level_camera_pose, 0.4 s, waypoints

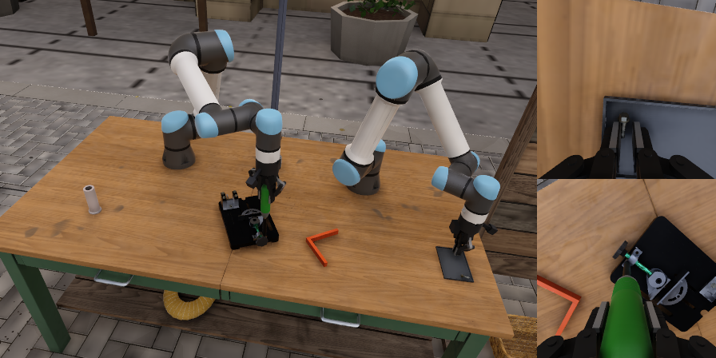R 21 825 1024, 0 100 0, -82 0 58, 33. L 708 1016 988, 0 100 0, -5 0 -100, 11. Camera 1048, 2 60 80, 100 -3 0
R505706506500600500418500558033 L677754497500600500495500400011

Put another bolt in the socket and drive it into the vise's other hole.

R505707506501600499418501558024 L677755497
